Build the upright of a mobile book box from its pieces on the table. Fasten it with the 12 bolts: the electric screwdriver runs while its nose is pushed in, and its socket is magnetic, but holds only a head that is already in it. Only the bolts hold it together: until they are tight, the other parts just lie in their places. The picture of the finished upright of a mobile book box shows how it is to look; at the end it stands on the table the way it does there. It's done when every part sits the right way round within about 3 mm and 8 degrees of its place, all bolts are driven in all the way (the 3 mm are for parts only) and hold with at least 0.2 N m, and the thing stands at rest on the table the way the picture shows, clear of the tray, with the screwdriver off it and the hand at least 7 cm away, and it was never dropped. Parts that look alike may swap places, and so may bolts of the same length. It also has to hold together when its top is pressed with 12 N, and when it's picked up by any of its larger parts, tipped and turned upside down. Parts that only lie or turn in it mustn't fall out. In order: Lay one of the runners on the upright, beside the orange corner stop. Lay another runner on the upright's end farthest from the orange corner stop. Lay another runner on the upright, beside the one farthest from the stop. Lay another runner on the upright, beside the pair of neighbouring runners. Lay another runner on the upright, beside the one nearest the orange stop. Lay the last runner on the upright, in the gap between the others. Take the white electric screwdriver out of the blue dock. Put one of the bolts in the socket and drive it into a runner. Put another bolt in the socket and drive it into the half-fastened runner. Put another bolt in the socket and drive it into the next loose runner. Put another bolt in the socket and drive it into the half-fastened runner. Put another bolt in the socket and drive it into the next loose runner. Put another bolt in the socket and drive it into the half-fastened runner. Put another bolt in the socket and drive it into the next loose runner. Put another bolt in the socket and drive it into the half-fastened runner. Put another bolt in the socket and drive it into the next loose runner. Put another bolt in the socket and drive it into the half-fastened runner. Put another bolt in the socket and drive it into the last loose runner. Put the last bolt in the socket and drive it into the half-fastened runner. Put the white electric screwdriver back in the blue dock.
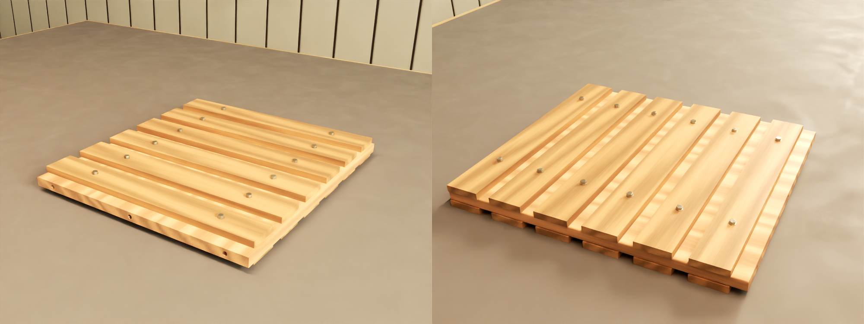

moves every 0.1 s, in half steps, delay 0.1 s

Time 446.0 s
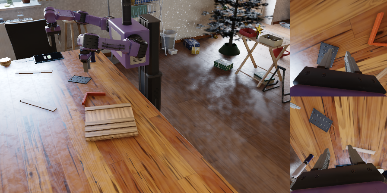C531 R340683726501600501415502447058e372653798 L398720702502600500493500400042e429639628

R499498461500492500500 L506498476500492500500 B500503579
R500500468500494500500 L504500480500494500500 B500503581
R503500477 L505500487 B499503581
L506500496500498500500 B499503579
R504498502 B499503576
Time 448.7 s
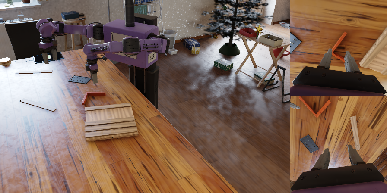C531 R352683662501600501448501415058e347653741 L415720667501600500538500408042e480640619

hold
hold
hold
hold
hold
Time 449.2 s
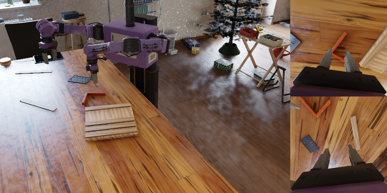C531 R352683661501600501448501415058e347653741 L415720666501600500539500408042e480640619

hold
hold
hold
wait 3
R498500504500502500500 L503498497500498500505
R490502513500510500500 L510494487500492500500
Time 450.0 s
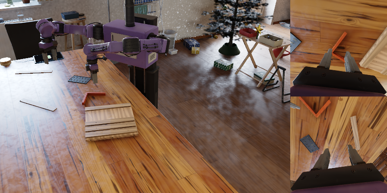C531 R352682662501600501448501415058e347653741 L415720666501600500539500408043e480640619

R478508528500520500504 L522488472500484500500
R464516546500534500500 L536480454500474500500
R453526561500546500500 L550470438500464500505
R445532575500558500500 L560464428500454500500
R439536583500564500500 L567462422500448500505
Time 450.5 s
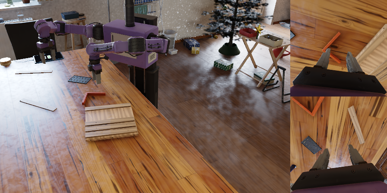C531 R344687672501600500427501432062e348656752 L423715656501600500557500418052e491637612

R435538588500568500500 L571464417500444500500
R433540589500570500500 L574464412499444497503
R431540588502570501500 L574464410499444497500
R430540590502570501500 L577462409499444497500
R430540590502570501500 L579462409500444500500
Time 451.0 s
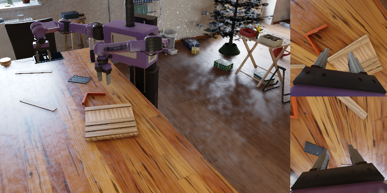C531 R330695691501600500403501478062e354658769 L439707637500600500586500448060e515633606

R431540593500570500500 L580460407500444500500
R431540593500570500500 L581460410501446498500
R429540592500570500500 L580458407499444497500
R430542590502570501500 L578458407499444497500
R430542590502570501500e522496531 L574462405499444497500
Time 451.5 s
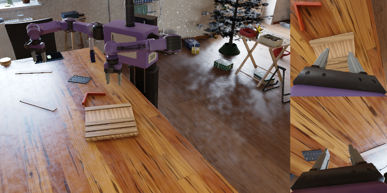C531 R314704711502600499405502531062e360659780 L456698617500600501599500488060e539632607

R427542591501568503500 L574464405499444497500e578510520
R427540593499568502500e514498519 L575466408499444497500
R427540593500570500500 L580464407500444500500
R427538591500570500500 L580460407500444500500
R429542592502570501500 L581460408501444498500
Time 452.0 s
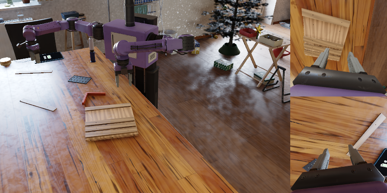C531 R299713731502600499434502575062e363659783 L472690597499600501595500530060e556634612

R432544591501568503500 L578462411499446497500
R433544589501568503500 L569466418499452497500
R435542583501566503500 L555474430499458497500
R443536574502558501500 L542480446499468497500
R455532557502546501500 L529486462499478497500
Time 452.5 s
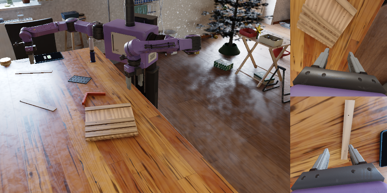C531 R284723750501600499479501598062e361660781 L486683580500600501580500560060e562636615

R472532536499528502500
R488530519499514502500
R497520507
hold
L501500498
